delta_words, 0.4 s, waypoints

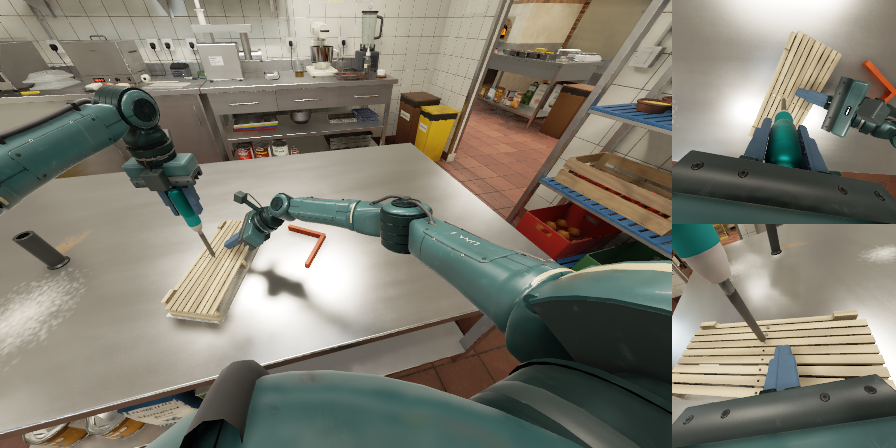R -298 462 431, -82 56 -7, -8 0 100, 0. L -334 311 397, 0 100 2, 100 0 9, 35. Base. Head -21 42. Camera 523, 0 67 74, 100 0 0

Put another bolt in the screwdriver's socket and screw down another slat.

R right 0 L down 3 tipaway 0 close 35 B500500500
